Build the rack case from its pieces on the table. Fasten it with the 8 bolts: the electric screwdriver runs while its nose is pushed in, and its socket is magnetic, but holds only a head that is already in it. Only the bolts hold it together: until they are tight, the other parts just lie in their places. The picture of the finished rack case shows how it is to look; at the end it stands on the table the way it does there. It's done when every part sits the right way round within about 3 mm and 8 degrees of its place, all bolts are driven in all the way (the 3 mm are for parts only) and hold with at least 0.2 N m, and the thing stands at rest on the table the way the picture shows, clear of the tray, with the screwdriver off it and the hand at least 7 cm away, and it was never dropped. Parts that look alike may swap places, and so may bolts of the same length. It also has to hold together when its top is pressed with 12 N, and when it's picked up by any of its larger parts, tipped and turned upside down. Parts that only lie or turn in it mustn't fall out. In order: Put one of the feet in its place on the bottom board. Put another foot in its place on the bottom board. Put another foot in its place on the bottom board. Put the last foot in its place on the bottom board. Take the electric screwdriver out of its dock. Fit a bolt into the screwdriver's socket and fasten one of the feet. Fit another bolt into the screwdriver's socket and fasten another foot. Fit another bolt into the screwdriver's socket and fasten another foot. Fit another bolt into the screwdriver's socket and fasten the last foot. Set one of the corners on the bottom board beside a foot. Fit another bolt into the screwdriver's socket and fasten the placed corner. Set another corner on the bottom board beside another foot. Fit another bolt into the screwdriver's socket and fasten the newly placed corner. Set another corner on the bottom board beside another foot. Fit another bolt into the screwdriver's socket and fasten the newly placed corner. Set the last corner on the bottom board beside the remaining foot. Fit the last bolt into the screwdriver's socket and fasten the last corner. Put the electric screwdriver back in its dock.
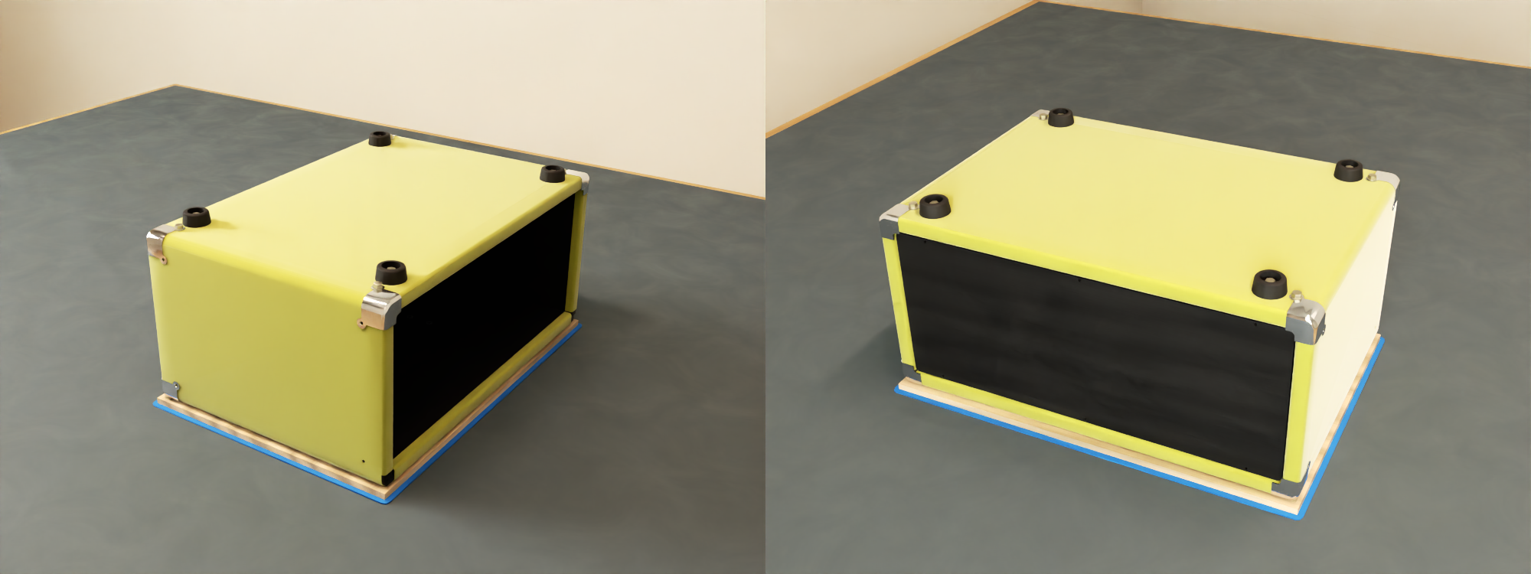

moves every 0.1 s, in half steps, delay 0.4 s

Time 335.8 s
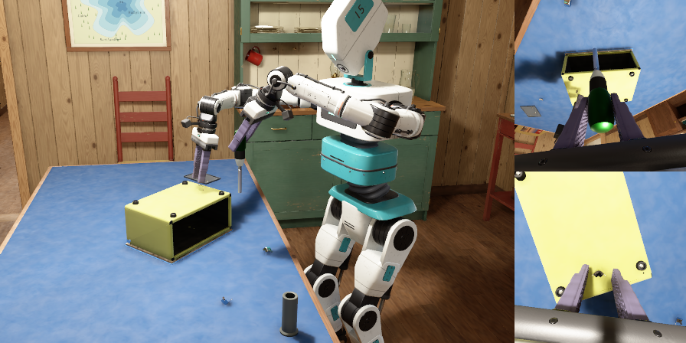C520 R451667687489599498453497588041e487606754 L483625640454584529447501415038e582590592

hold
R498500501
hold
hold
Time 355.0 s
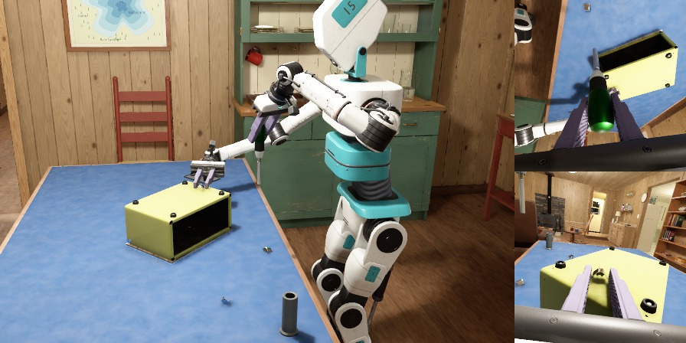C520 R452675690489506401401500511030e523651788 L500622653468584544421501439038e578595580

hold
R500500500
hold
hold
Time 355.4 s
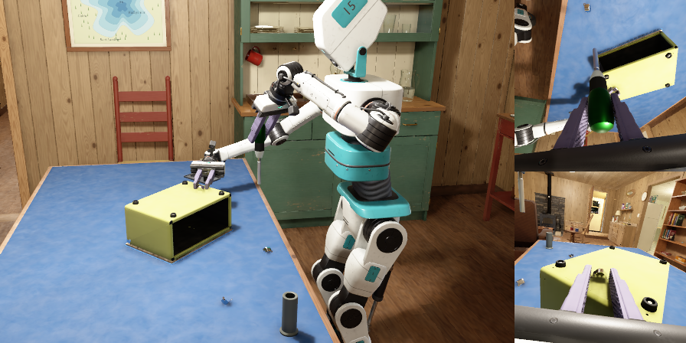C520 R452675690489506401401500511046e523651788 L500622653468584544421501439038e578595580

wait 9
R500498500
R500492500
R500484500
R500476500504502505500
R499470498509502511495
R501472497515504520500
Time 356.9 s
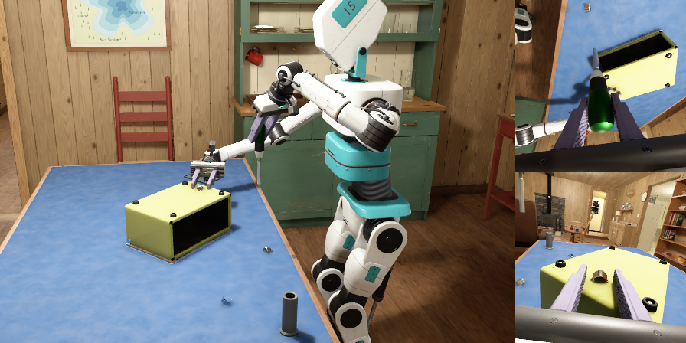C520 R452675690489506401401500511046e523651788 L500622653468584544421501439038e578595580

R502480495523506529500
R502488495534506538500
R502494495541506543500
R503498497545504544500
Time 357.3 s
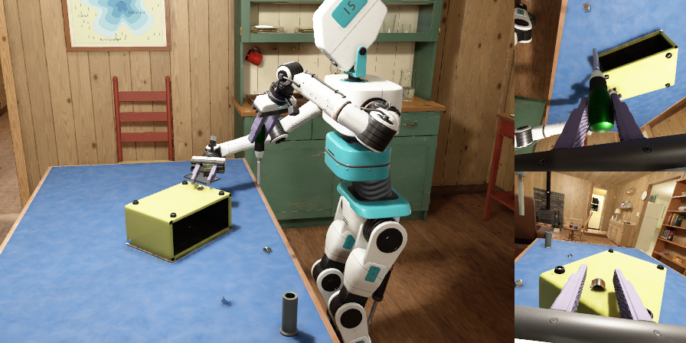C520 R452669690487510401401493513046e523649794 L500622653468584544421501439038e578595580

R502498499546500541500
R502496499548496540500
R502498499550494539495
R503498501551492537500e471422482
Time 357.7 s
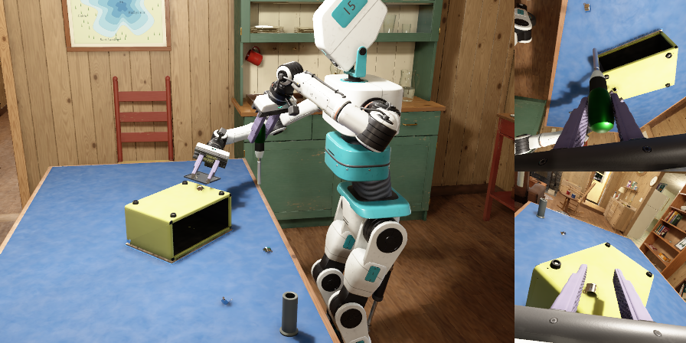C520 R452667689476530408409461511046e519638803 L500622653468584544421501439038e578595580

R501496502552490534495
R499496503554488533500
R501498502555486531495
R503498503555484526500e479444442
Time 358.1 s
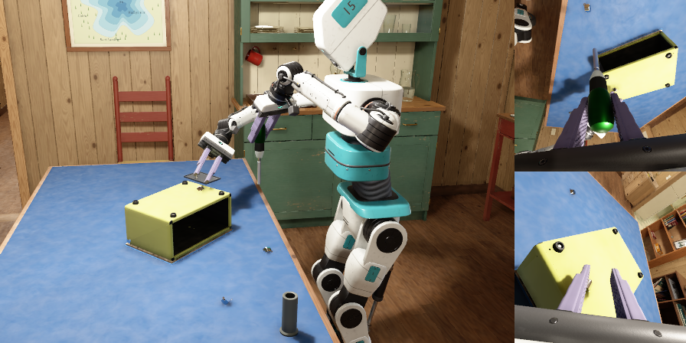C520 R453666689466552422425435489036e512619802 L500622653468584543421501439038e578595580

R503498503558482523500 Le502498499
R502500504559480520500e486446428
R504506505557480517500
R504502505558478512500
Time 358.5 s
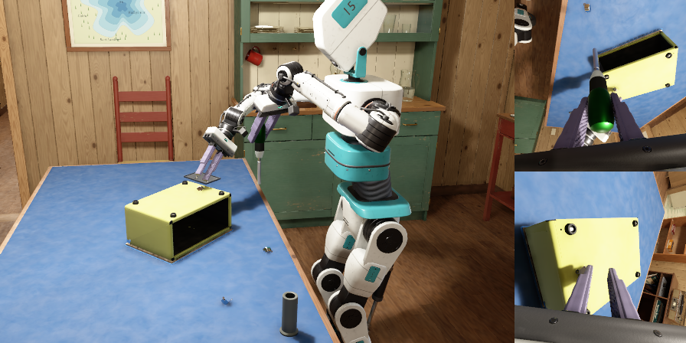C520 R453665689457570443445430454026e507608792 L500622653468584543421501439038e578594580

R505506507556478508503
R504508505551480506500e504474424
R502508506543484503500
R502508504529488503500
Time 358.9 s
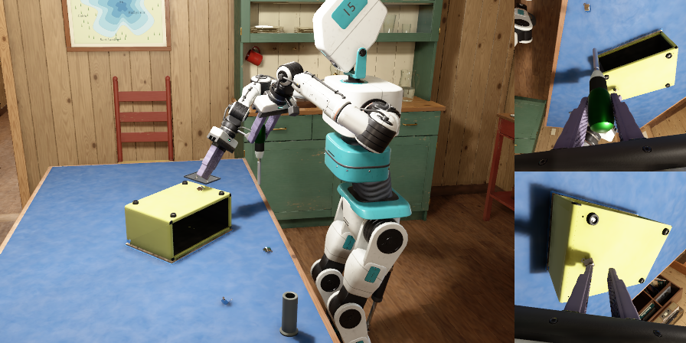C520 R453665690453583470465451420026e505598776 L499622653468584544421501439038e577595581

R502506504518494501503
R501502502506498499496
hold
R500500500500500500500
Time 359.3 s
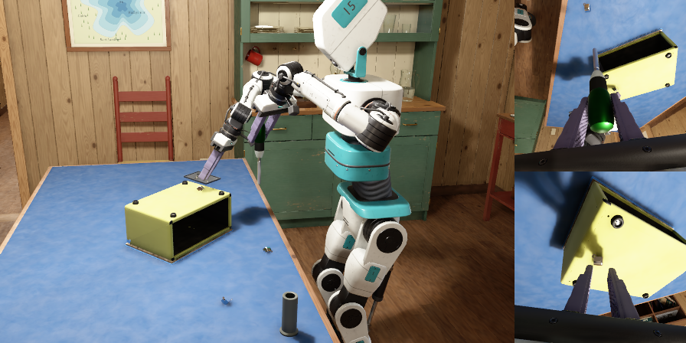C520 R453666691452587494479482404029e506594762 L500622653468584543421501439038e578595580

R500500500500500500506
hold
hold
hold
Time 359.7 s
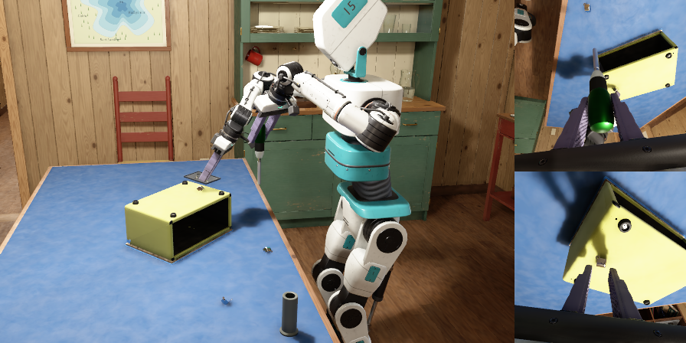C520 R454666691452588497481487403025e506594761 L500622653468584543421501439038e578595580

hold
hold
hold
R500498500
hold
hold
R500500500
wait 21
R500502500
R497504499
R496510500500498500500
R492514501500496500500
R489518500
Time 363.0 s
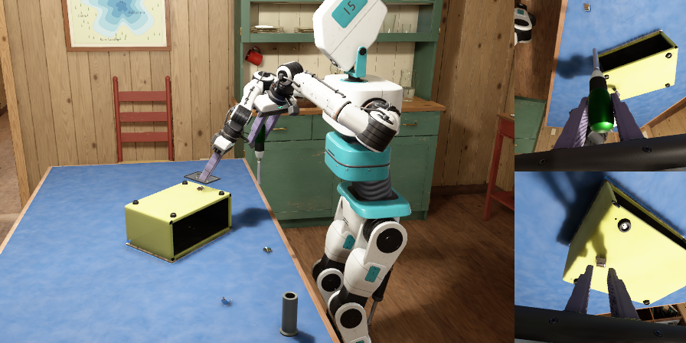C520 R454666691452588497481487403025e506594761 L500622653468584544421501439038e578595580

R489520500501498502500
R491518500
R493512499500498500500
R495510498
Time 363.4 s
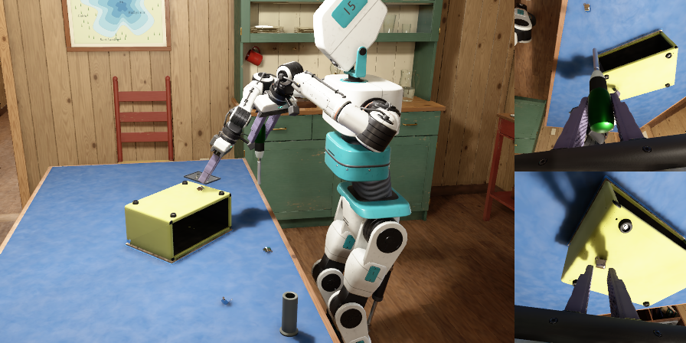C520 R452668691452588497483487402025e506596760 L500622653468584543421501439038e578595580

R496506500
hold
R498500501
hold
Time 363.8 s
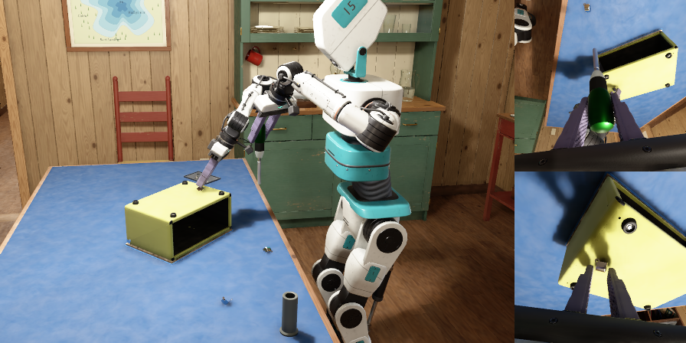C520 R450672690452587496484487402025e506599760 L500622653468584543421501439038e578595580

hold
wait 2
R502500499500500500493
hold
hold
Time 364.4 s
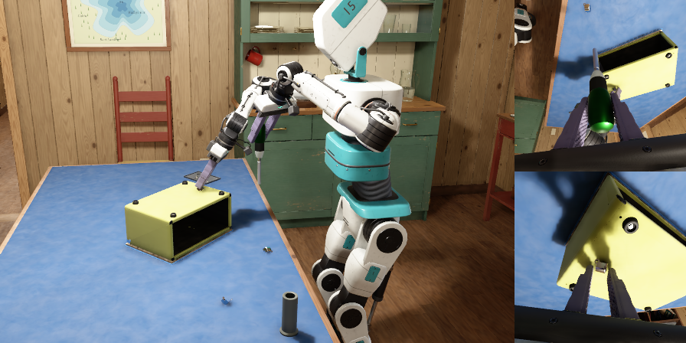C520 R450673690452587496484487402025e506599760 L500622653468584544421501439038e578595580

R500500500500500500504
R500500500500500500504
R500500500500500500504
hold
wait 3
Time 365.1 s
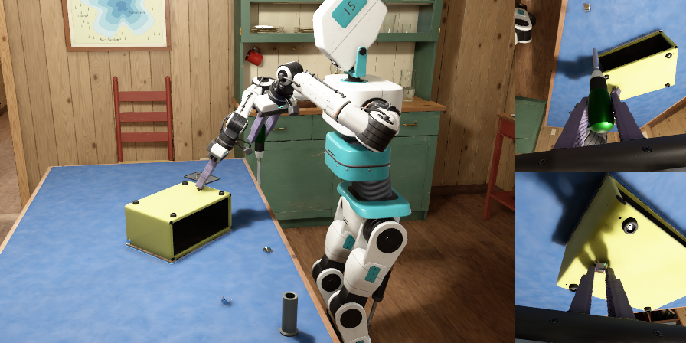C520 R450673690452587496484487402019e506599760 L500622653468584544421501439038e578595580

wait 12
R500498500
R500492500
R498484501e501484502
R500472500
R500462500500500500504
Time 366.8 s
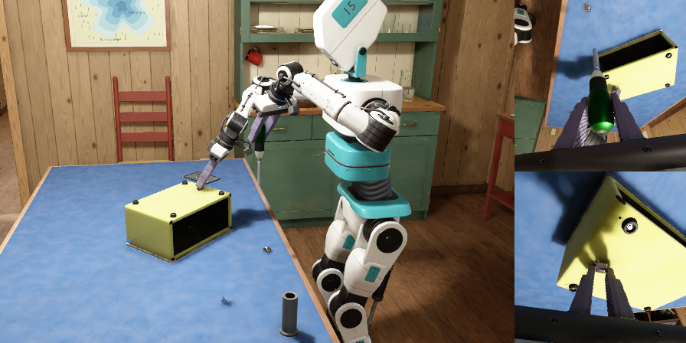C520 R450673690452587496484487402018e506599760 L500622653468584544421501439038e578595580

R502456499
R500454500
R500464500
R501478502
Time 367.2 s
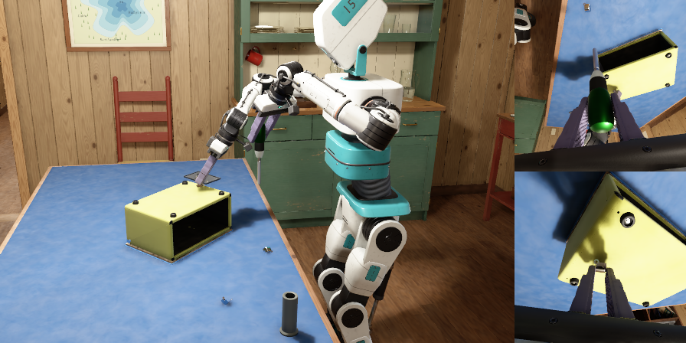C520 R450667690452587496484487402018e506595760 L500622653468584543421501439038e578594580

R500490500
hold
hold
hold
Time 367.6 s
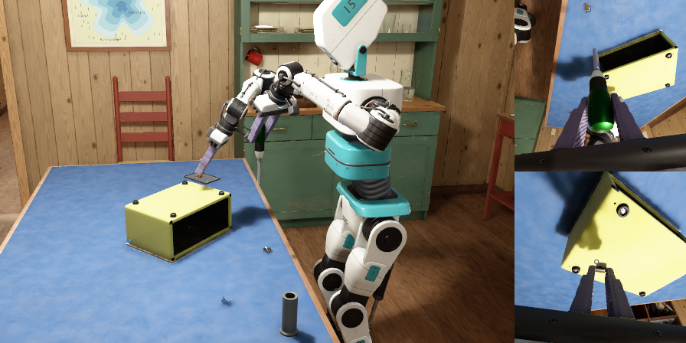C520 R450659690452587496484487402018e507592761 L500622653468584544421501439038e578594580

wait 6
L502498499 B500500503
R503498488500498500500 L507498491500498500500 B500500516
R507498462500492500500 L518498475501494502500 B500500534
R515500439501488502500 L527498458501488502500 B500500547
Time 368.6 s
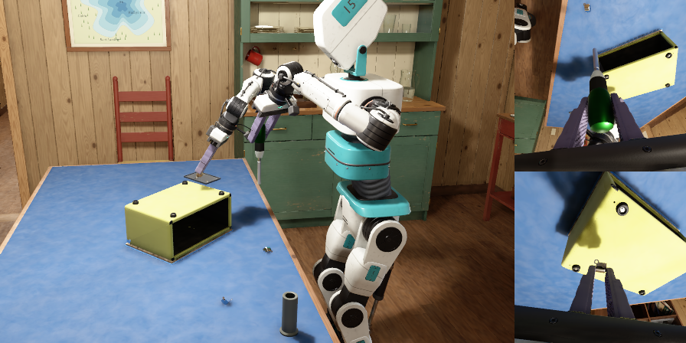C520 R450659690452587496484487402018e507591761 L500622653468584544421501439038e578594580

R519500437501490502500 L532498458500488500500 B500500550
R513498464498494501500 L519498479 B500500542
R498498505498500501500 L498498505499502498500 B500500526
R480500544498508501500 L475498528499508498500
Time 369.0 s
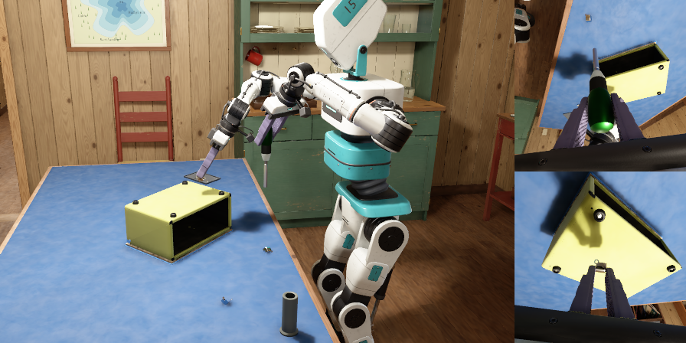C520 R455659669453588490498487401018e504593746 L509622640462584539430501428038e596595577

R474500561499510498500e482488545 L462500538500512500500
R479500553499510498500 L469500533498510501500
R490500528 L486498517
R498500512 L495496504501502502500
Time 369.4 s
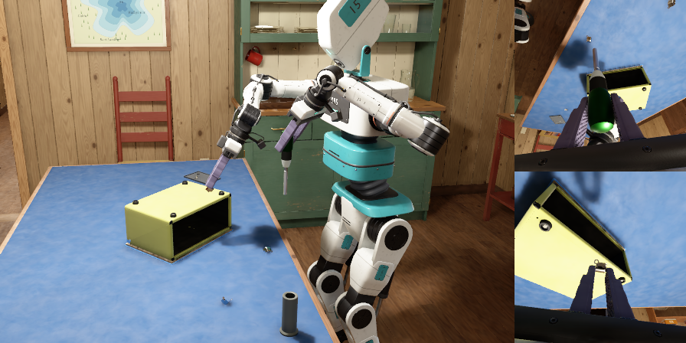C520 R460659656453587486506487401018e502593737 L517621631459584535437501423038e608595577

hold
hold
L501498502
hold
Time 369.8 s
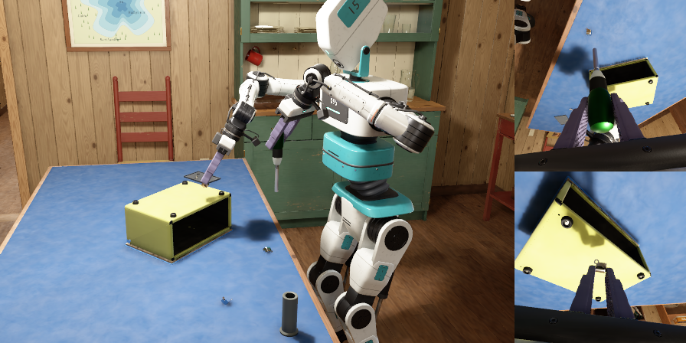C520 R457659664453587487502487401018e500592744 L512622636460584537433501426038e602595578

hold
hold
hold
hold
R498500505497502499500
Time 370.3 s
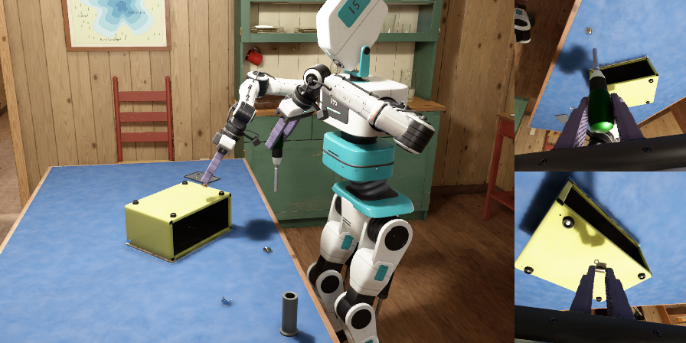C520 R456659664453587488502487401018e500592744 L512622636460584537432501426038e602595578

R495502513494508496500
R492506527488518492500
R488510542482530488500
R483510555476538484500
R478508566472546480500
R479510572471552478500e489510575
R481508572473556477500
